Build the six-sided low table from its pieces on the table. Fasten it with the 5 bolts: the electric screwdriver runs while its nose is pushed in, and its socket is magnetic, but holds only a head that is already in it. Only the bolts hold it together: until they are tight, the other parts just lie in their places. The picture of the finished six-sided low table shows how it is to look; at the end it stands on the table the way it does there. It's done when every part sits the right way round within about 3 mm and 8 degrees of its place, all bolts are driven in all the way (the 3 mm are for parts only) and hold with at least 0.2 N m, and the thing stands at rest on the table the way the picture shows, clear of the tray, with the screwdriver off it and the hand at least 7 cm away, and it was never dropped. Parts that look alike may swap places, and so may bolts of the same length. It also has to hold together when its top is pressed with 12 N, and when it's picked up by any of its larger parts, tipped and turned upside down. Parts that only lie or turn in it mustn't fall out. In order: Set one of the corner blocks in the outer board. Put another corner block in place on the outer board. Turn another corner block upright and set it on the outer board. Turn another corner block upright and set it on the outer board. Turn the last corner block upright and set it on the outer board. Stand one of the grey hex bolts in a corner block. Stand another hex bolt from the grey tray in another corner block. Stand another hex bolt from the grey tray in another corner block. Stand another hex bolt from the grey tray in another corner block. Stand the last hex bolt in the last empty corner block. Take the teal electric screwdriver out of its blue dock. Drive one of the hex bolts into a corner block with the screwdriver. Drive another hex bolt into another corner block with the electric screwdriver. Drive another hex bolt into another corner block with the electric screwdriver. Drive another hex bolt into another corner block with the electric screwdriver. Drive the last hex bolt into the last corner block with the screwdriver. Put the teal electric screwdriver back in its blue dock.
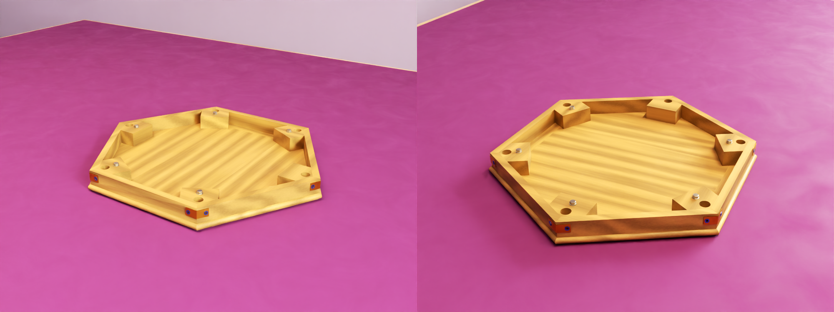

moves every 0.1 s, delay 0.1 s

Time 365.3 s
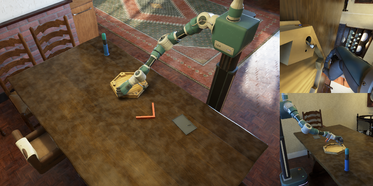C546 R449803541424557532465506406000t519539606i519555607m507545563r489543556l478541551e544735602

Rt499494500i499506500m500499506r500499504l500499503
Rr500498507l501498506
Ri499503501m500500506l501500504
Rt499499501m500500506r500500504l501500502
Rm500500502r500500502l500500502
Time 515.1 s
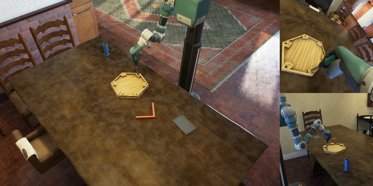C546 R484768592506600497403506478026t516526624i524565625m506567625r490543556l478542551e534761666

R478504495505500484500e464486488
R478505496505500484500t501529490e469486487
R481506497504501486500
R487505498503500489500i497486495
R493502498502500494500
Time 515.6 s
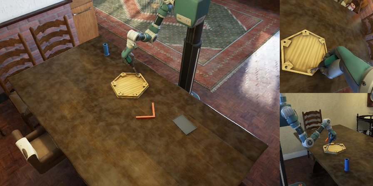C546 R473770589535593504409535480025t517526624i524565625m506568625r490543556l478542551e516754657

R498499499501500498500
R500496500
R500494500
R499493500t500528490
R498493499
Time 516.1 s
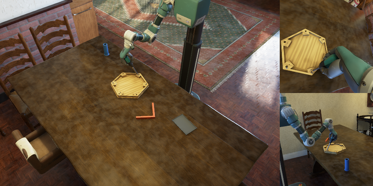C546 R472769589537593505409537480026t516526624i523565625m506567625r490543556l478542551e515753655

R499494499
R500496500
hold
hold
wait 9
Rt500528490
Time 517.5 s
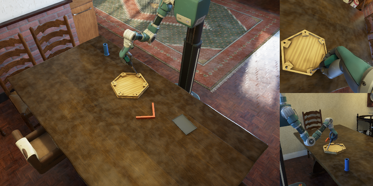C546 R472768589537593505409537480026t516526624i523565625m506568625r490543556l478542551e514752655

hold
Rm500483493
hold
hold
hold
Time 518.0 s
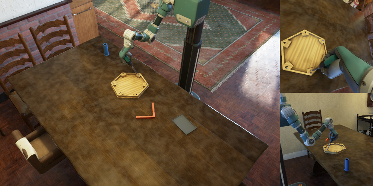C546 R472768589537593505409537480026t514526624i523565625m507568625r490543556l478542551e514753655

Rt502529490
hold
hold
hold
Ri498487496
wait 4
Rt503529490
hold
hold
hold
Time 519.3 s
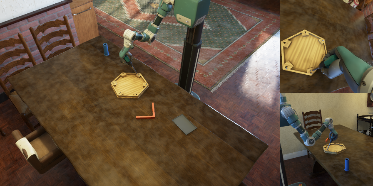C546 R472768589537593505409537480026t515526624i524565625m507568625r490543556l478542551e514753655

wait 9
R502498498500497501500
R504497495500493501500
R505496492500489502500
R506496491500486502500
R507496490499484502500
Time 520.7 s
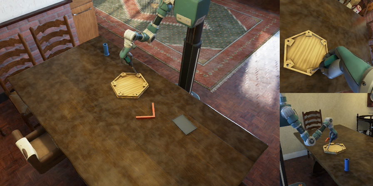C546 R473767587534593510412536470026t515526624i524565625m507568625r490543556l478542551e514752655

R508496490499482502500
R509496491499482503500
R509496492499482503500
R510496493499482503500
R510495494499482502500
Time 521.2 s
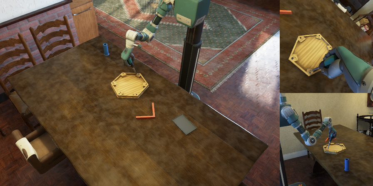C546 R476766582524595519426531440026t515526624i524565625m507568625r490543556l478542551e511751656

R510496495498482502500
R509496495498482502500
R510496496498482502500
R510496496498482502500
R510497498498482502500
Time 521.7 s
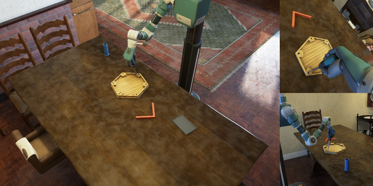C546 R481765580514596523450526418026t515526624i524565625m507567625r490543556l478542551e509750658

R509496499498482502500
R509496500498482501500
R509496500498482501500t503529490
R508496501498483501500
R507496501498484501500
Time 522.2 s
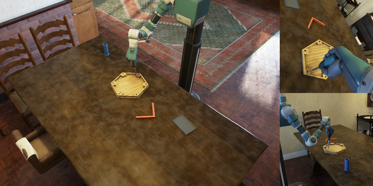C546 R484764580504597522478522405026t516526624i524565625m507567625r490543556l478542551e507749662

R507497501498486501500
R506497501498489501500
R505498501499493500500
R503498501
Rt501529490
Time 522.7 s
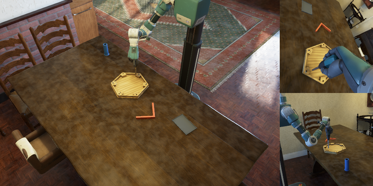C546 R486763580499598520495520402026t516526624i524565625m507567625r490543556l478542551e505748664

hold
hold
hold
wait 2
Re494496504
Re482487511
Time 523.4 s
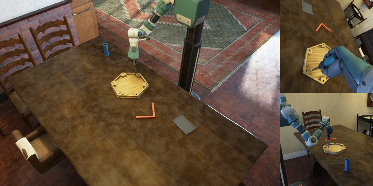C546 R486763580500598520495520402026t516526624i524565625m507567625r490543556l478542551e505748664

Re471478517
Re468473518
R501498500e469470517
R501498499499500500500e471468514
Re473467512
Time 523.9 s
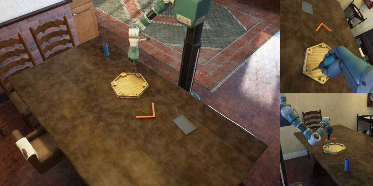C546 R486763580499598520495520402026t516526624i524565625m507567625r490543556l478542551e489734673

Re475467510
Re477466507
Re479466505
Re482466503
R502498500e484466502
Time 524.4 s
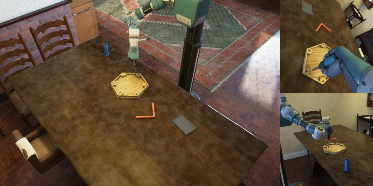C546 R486763580499598520495520402026t516526624i524565625m507567625r490543556l478542551e480720676

Re486466500
Re487467498
R501498500e489468497
Re490468496
Re492467494
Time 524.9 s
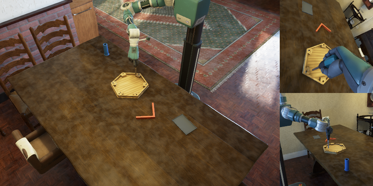C546 R486763580499598519495519402026t516526624i524565625m507567625r490543556l478542551e471699675

Rt501529490e494474495
hold
hold
hold
hold
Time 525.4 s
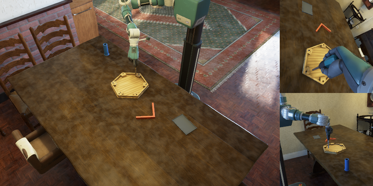C546 R486763580499598519495519402026t515526624i524565625m507567625r490543556l478542551e470692673

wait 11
R504499503
R510500508
R515500512
R515500512
R512500510
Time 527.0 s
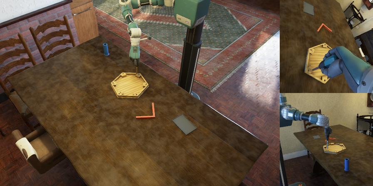C546 R489764583499598519495519402026t515526624i524565625m507567625r490543556l478542551e470693676

R510500507
R507499505
hold
R502499501
hold
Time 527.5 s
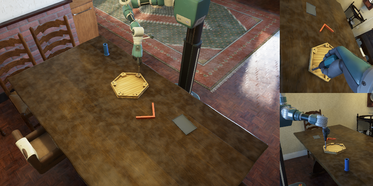C546 R493764587499598519495519402026t515526624i524565625m507567625r490543556l478542551e471694678

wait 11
R502499500
R502501500
R501502500
hold
R500501500
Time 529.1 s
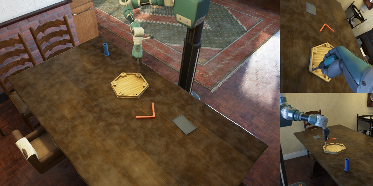C546 R493765587499598519495519402026t515526624i524565625m507567625r490543556l478542551e471694678

hold
R501500500
R501500500
hold
R501500500
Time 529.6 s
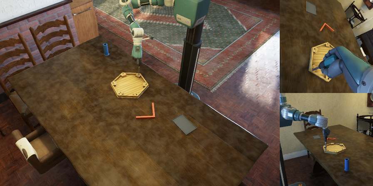C546 R493766587499598519495519402026t515526624i524565625m507567625r490543556l478542551e471694678

R501500500
R502501500
R502501500
R501498500
R501498500
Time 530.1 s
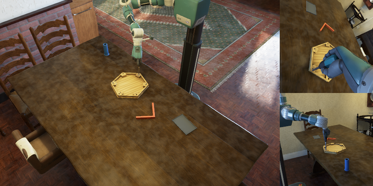C546 R493767587499598519495519402025t515526624i524565625m507567625r490543556l478542551e471695678

hold
Rm499482492
hold
hold
hold
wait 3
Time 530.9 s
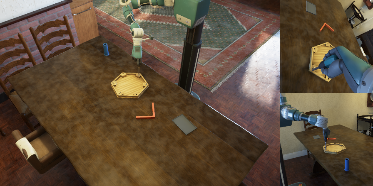C546 R492766587499598519495519402025t515526624i524565625m507567625r490543556l478542551e471695678

hold
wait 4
R501498508495500500500
R501497519488500499500
R500497527483500499500t502529490
R500498528482499499500
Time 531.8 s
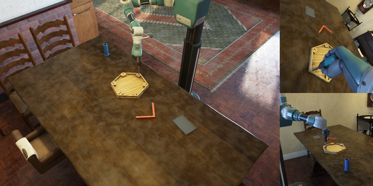C546 R492766593500600505495505400025t515526624i524565625m507567625r490543556l478542551e474695692

R500499521485495499500
R501500513491491499500m499483493
R501500505496487500500
R500500502498483501500i499488497
R501500501499482501500
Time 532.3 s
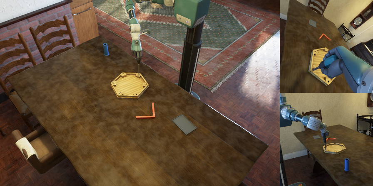C546 R492766599502599489510489401025t515526624i523564625m506567625r490543556l478542551e478692704

R501500501500482501500
R502500501500482502500i498489496
R501500501500482502500
R501500501500481502500
R502499500499481502500e497502491
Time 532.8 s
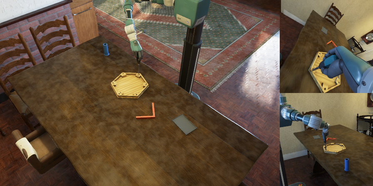C546 R491766600503599490545490411025t515526624i524564625m506567625r490543556l478542551e476691700

R502499500499482501500
R502500501500482502500
R502500501500481502500
R502499501499481502500
R501499501499482502500
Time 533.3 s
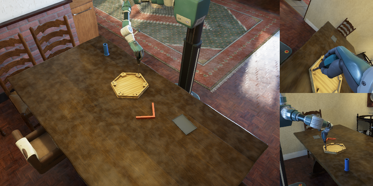C546 R492766600503599490572491432025t515526624i524564625m506567625r490543556l478542551e474693695

R501500501500482502500
R501499500500482502500
R501499500500482501500e496500485
R501499501500482502500
R501499501500483502500
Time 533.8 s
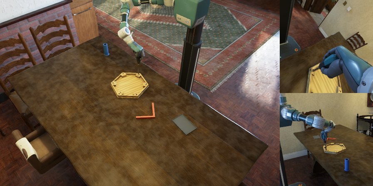C546 R491766600503599490590493456025t515526624i524564625m506567625r490543556l478542551e473694690

R501500502499490501500
R501500503498500500500
R501500504498509499500
R502500504497515497500
R501500504497518497500
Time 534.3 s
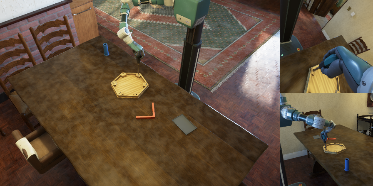C546 R491766602503599487590491457025t515526624i524564625m506567625r490543556l478542551e473694692

R502500504497518497500
R501500504496517497500
R501501506495516496500
R501503512492513496500
R501506518487510496500
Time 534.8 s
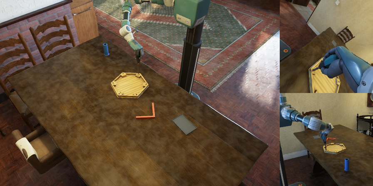C546 R491767604504598479574483435025t515526624i524564625m506567625r490543556l478542551e477694701

R500508521484508496500
R500510522484506496500
R500508515488504497500
hold
R501501499499501500500
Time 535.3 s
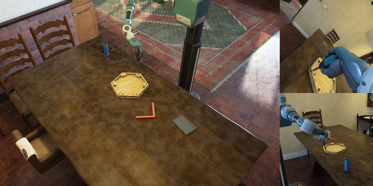C546 R491770613506589455564462433025t515525624i524564625m506567625r490543556l478542551e485695716

hold
R502499500
R502497501t502530489
R502495494504499500500
R503491485509499500500
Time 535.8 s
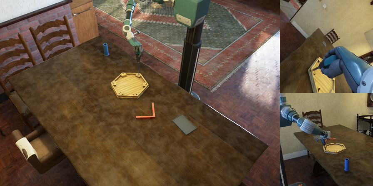C546 R491770612506590458564464432025t516525624i524564625m506567625r490543556l478542551e485694716

R503489479513500501500e486495479
R502489478514500501500
R502490478514500501500
R502491479514500501500
R502491479514501501500
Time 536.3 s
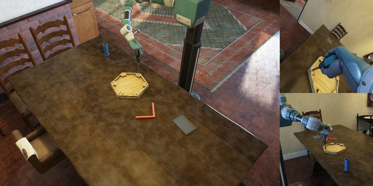C546 R491766602505598481565482426025t516525624i524564625m506567625r490543556l478542551e477693702

R503491479514501501500
R502490485510500501500
R501488493
R501487500
R502487501
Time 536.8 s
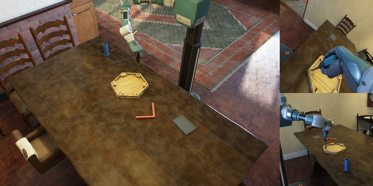C546 R491761596504600495565493424025t516526624i524564625m506567625r490543556l478542551e473690693

R503490494e498495495
R505494485
R506497480
R506497480
R506497481
